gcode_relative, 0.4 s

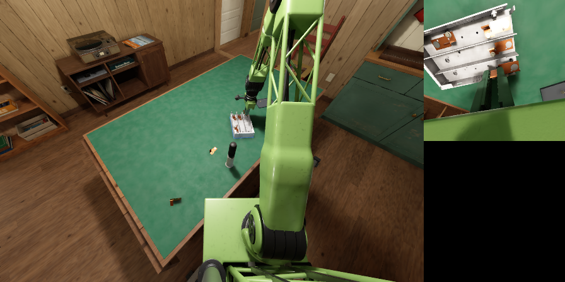R 774 -44 69, 0 1 -100, 100 6 0, 13. Base. Head 0 54. Camera 13 195 799, 59 0 -81, 0 -100 0

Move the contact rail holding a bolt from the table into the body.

G91 G1 X2.3 Y-3.6 Z-23.6 A0.0 B0.0 C0.0 S0.5
